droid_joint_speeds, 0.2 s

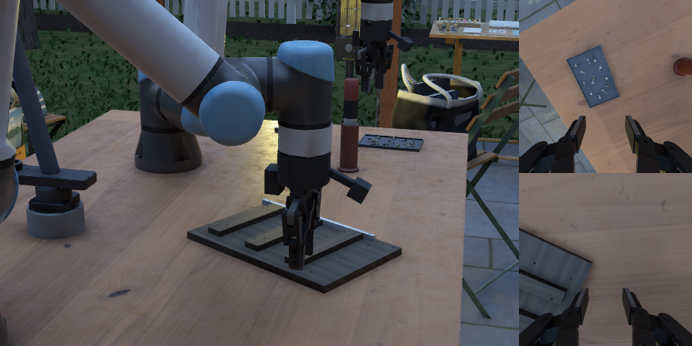R joints 16 11 121 131 89 20, 478 -159 843, -1 1 -100, -6 -100 -1, 48. L joints -49 6 113 119 90 106, 478 699 913, 0 0 -100, -43 -90 0, 55. Camera 687 -1263 1324, -23 92 -31, 97 24 0

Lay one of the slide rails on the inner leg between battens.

[-0.47, -0.14, 0.19, 0.07, 0.01, -0.83, 0.44, 0.00, 0.00, 0.00, 0.00, 0.00, 0.00, 0.35]
